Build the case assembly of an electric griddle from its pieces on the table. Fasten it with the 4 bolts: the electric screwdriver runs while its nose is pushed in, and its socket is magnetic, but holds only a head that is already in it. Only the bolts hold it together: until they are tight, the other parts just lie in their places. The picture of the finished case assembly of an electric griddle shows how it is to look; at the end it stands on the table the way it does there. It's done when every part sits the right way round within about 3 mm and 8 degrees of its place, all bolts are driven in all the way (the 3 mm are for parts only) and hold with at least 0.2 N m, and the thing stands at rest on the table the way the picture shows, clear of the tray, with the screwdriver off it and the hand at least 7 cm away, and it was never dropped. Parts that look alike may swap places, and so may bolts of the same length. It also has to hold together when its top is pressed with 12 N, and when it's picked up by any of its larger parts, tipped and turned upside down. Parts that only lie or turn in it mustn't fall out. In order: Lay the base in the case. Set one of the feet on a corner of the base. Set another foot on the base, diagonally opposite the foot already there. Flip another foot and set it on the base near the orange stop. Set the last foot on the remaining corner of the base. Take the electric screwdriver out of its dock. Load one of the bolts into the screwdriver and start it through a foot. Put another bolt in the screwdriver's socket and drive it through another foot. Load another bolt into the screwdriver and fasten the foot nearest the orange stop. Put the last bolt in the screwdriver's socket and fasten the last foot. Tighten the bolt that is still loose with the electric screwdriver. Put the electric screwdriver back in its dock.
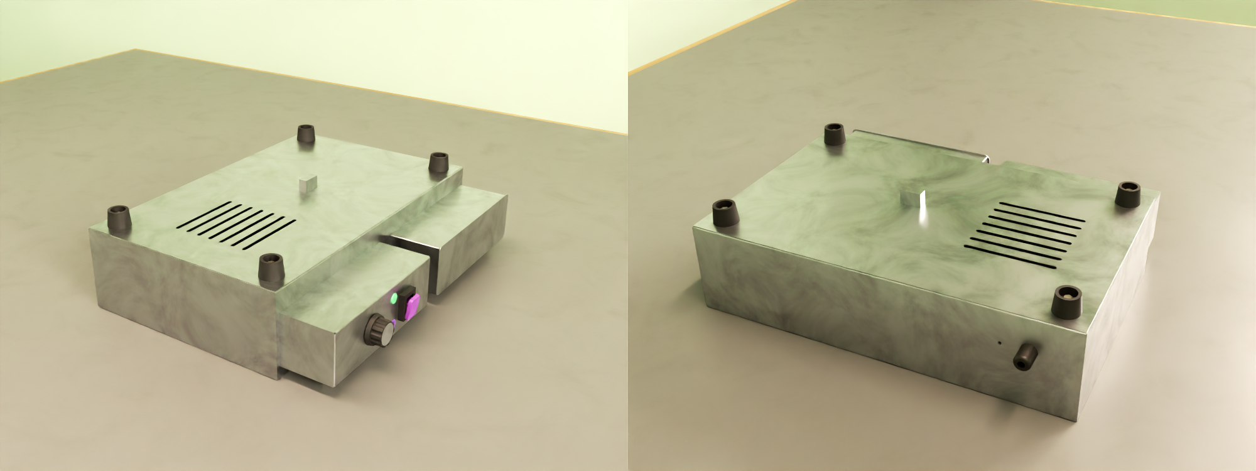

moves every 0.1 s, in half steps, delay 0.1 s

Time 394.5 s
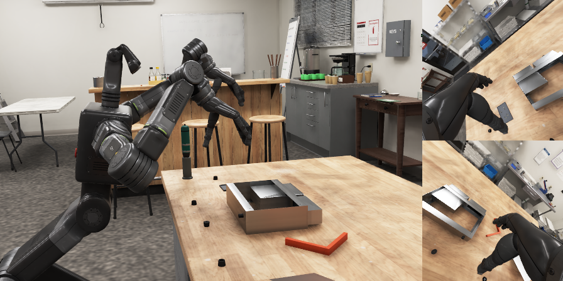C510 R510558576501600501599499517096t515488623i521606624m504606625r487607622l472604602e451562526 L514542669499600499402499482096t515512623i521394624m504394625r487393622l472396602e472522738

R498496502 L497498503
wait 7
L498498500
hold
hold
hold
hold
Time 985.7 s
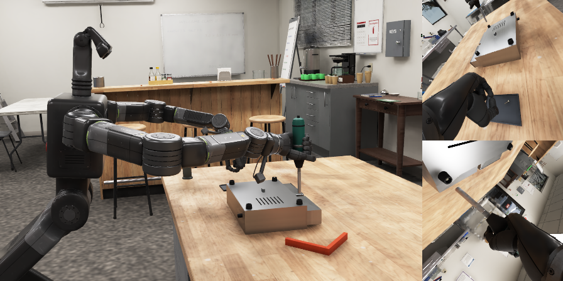C510 R580570587598509483515518597000t537565603i519534573m506533573r491528570l480527569e469554525 L519619703490599488437503577000t518460603i519445605m506457571r490460563l479460557e439558749

Rt497508495 L486544493476500521500t500499500m500500497r500500497l501499498
L489540494479500517500t500504503i499496503m500501504r500499504l500501503
L491532498486500511500m500501504r500499504l500501503
L494524499493500506500r500499504
L498514500m500500502r500500502l500500502
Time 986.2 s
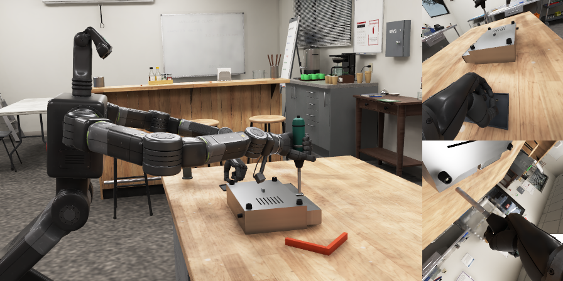C510 R580570587598509483515518597000t537565603i519534573m505533573r491528570l480527569e469554525 L516629701476593471436507577000t518463606i518442608m507457572r490459565l479461558e442567744

Rt497508495 L498510498m500499502
Ri503511481 Lr500501501
L498500500
Rm500512482
hold
Rt497508494
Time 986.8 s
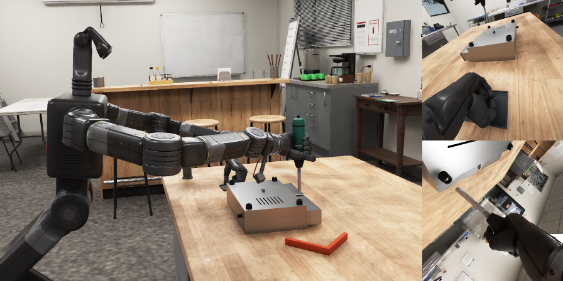C510 R580570587598509483515518597000t537566601i520534573m506532573r491528570l480527569e469554525 L516631701476593471436507577000t518463606i518442608m507457574r490460566l479461560e442568744

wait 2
L498498500
Rt497507496 L498500500
L498502498
hold
L498502500
Rt497507496 L498502502
L496504501
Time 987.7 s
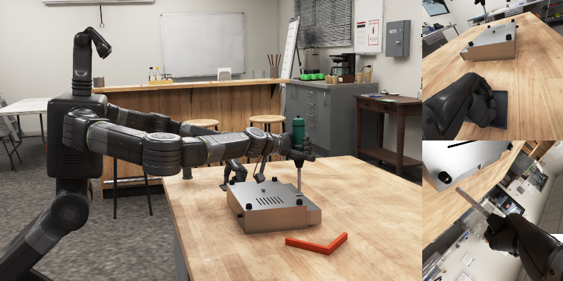C510 R580570587598509483515518597000t537566601i520534573m506532573r491528570l480527569e469554525 L516632701476593471436507577000t518463606i518442608m507457574r490460566l479461560e442568743

Ri502511480 L496502501
L498498500
Lt499501501
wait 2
Rt497507497 Lt499501501
hold
Lt499502501
hold
Rr499514480
L496502501
Lt500497500i501505500
Rt496508495
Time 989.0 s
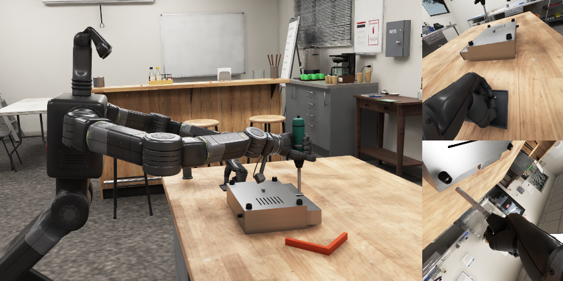C510 R580570587598509483515518597000t537565603i519534573m506532573r492528570l480527569e469554525 L516632701476593471436507576000t518463606i519443608m507457574r490460566l479461560e442568743

Lt500497500i501505499
Lt499497501i500504500
Rt497508495 Lt499498501
Rr498514480 Lt500501500i500501499
Lt500499498i501503497m500500499r500500498l500499499
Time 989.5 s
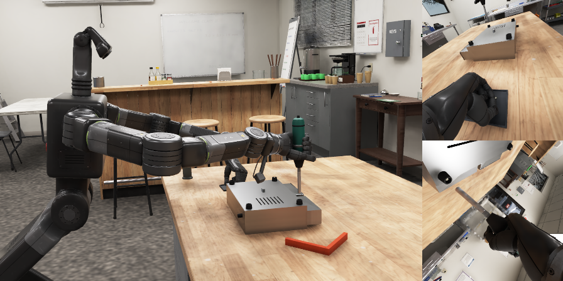C510 R580570587598509483515518597000t537565602i519534573m506532573r492528570l480527569e469554525 L516632701476593471436507576000t518460607i519447609m507457574r490460566l479461560e442568743

L496500501t500496497i501505496m500500497r500500497l500500497
L496494501r500500497l501500497
L496492501t500495497i501506497m500500497r500500497l501500497
L498490500m500500497r500500497
Rt497508494 Lm500500497r500500497l500500498
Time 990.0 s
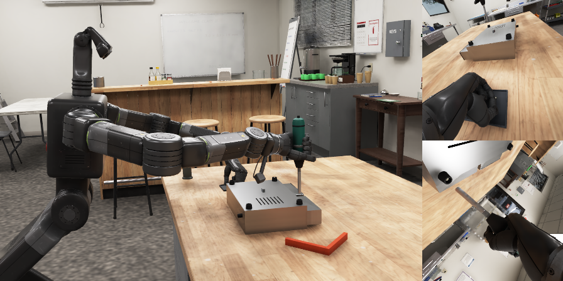C510 R580570587598509483515518597000t537565602i519534573m506532573r491528570l480527569e469554525 L516631701475593471436507577000t518461606i519448608m507456570r490460562l479461556e442568743

Lm500500497r500500497l500500498
Li501505497m500500497r500500497l500500498
Lt501494497m500500497l500499498
Rt497507496 Lm500500497r499499498l500499498
hold
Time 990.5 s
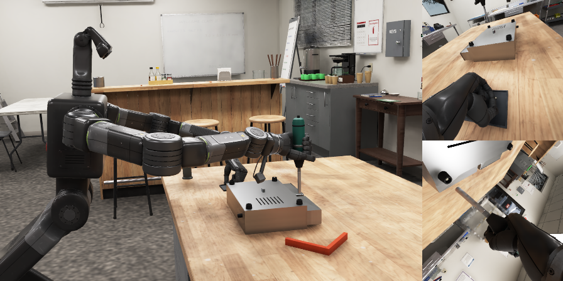C510 R580570587598509483515518597000t537566601i519534573m506532573r491528570l480527569e469554525 L516631701476593471436507577000t518461606i519448608m507456564r490460558l479460552e442568743

L498496498t501491495i502508495m500499499r500498499l500499499
Lt502485491i503514491r500498500l500499500
L498492500t503482488i504516488r500498499
L498490500t503481488i504517488l500499500
L498486500t503481487i504517487m500500499
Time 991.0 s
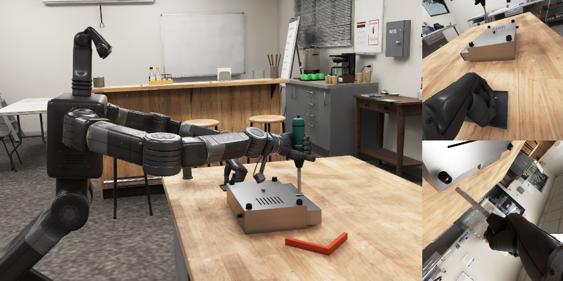C510 R580570587598509483515518597000t537566601i519534573m506532573r491528570l480527569e469554525 L516630701476593471436507577000t518460606i519448608m507455564r490457556l478458551e442568744

Rt497507496 L496486501l500500499
L496486501
hold
hold
hold
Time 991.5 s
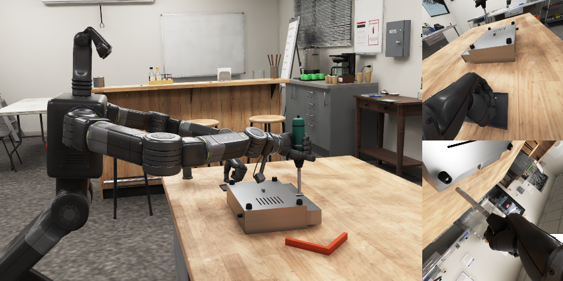C510 R580570587598509483515518597000t537565602i519534573m505532573r491528570l480527569e469554525 L516628701476593471436507577000t518460606i519448608m507456563r490457556l478458551e441567744

Rt497506497
hold
Ri503510480
hold
hold
Rt497507496
hold
hold
hold
hold
hold
hold
hold
hold
hold
Li504517487
Rt497508495
hold
hold
hold
Ri502511480
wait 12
Rm499512482
hold
hold
Rm500512482
Rr499514480
hold
hold
hold
hold
Lt503481486
hold
hold
Rr498514480
hold
hold
hold
Li504517488
Rm500512482
hold
hold
hold
Rt496508496
hold
hold
hold
hold
hold
Rt497508494
hold
hold
Rt497508495
hold
hold
hold
Rt497508496
hold
hold
Rt497508495
hold
hold
hold
hold
hold
hold
L498496500
R497492503 L498494500
R497488505501500504500r499514480 L500490502
R493482514503502505500 L498482502500498500500
R489476525506504509500m501512482 L499474504500494502500
R482468541511506514500 L498468511500490502500
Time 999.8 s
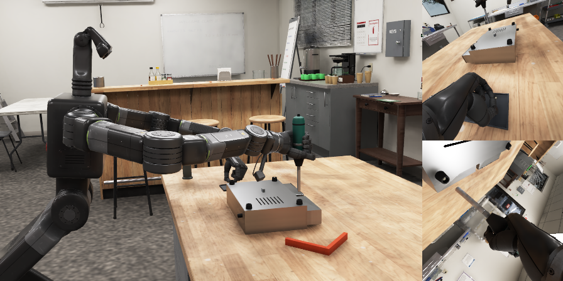C510 R580568589598511482516517597000t537565602i519534573m505532573r492528570l480527569e470552526 L516626701476593471435507576000t518460606i519448608m507456563r490457556l478458551e441565745

R479460554516508517500 L499462516500486500500
R474456569518510519500m500512482 L499458523500480500500
R469452576521514522500 L500458529500476502500
R465452585523516522500i503510480 L501462535500472502500e475472526
R465456585525516521500r498514480 L504468536500468502500
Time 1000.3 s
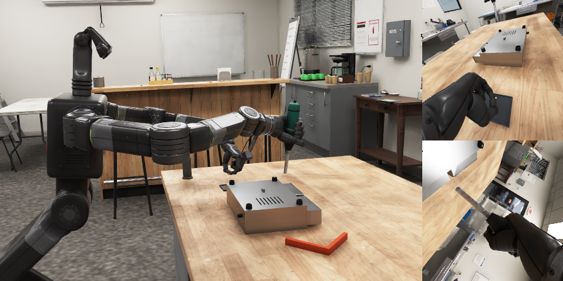C510 R574560604593529477523505597000t537565602i519534573m506532573r492528570l480527569e476547534 L517617706479592468424505565000t518460606i519448608m507456563r490457556l478458551e435560752

R466464589527516519500 L504478536500466502500
R466466591528518517500 L504484536500466502500
R465474593529518512500 L504490536500468502500
R465478593531516510500 L505492534500468502500
R463488594532514507500m499512482 L505496532500466502500i504516488
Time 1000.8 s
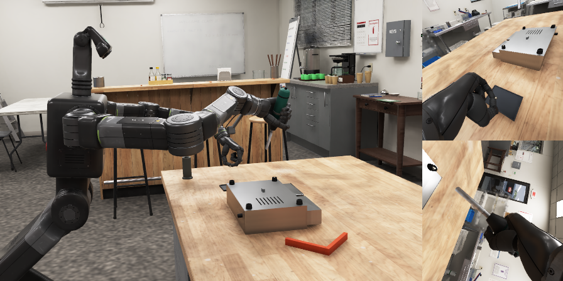C510 R565553629583548473538484591000t537565602i520534573m506532573r491528570l480527569e484547551 L519613715488592463407503537000t518460606i519448608m507456563r490457556l478458551e428556757

R464496591534514505500l498513478e520518575 L505496532500466502500
R466506589533514503500 L503498532502466502500
R467510587535512501500 L503498534502468502500e486478511
R466520581535510501500 L503498534500468502500
R466532573535508499500i502510480m500512482e500546557 L505496534500468502500
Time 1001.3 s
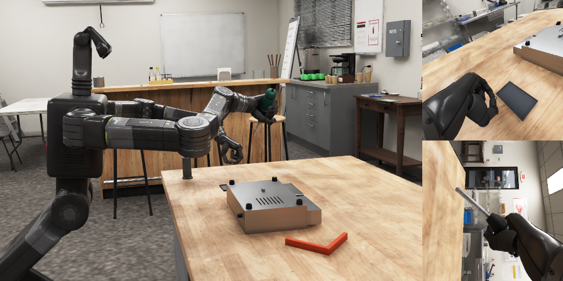C510 R557555650580557479548462579000t537565602i520534573m505532573r491528570l480527569e488555569 L521613723497592461401501512000t518460606i519448608m507456563r490457556l478458551e424552760

R469544566534504497500 L504494530502468502500
R470556562532502495500t497508494 L502496528502470502500
R475568556530502496500 L501498522500476502500
R478574552528500496500t497508495e482568539 L502496518500480502500
R481582547526500497500 L503496512502486502500
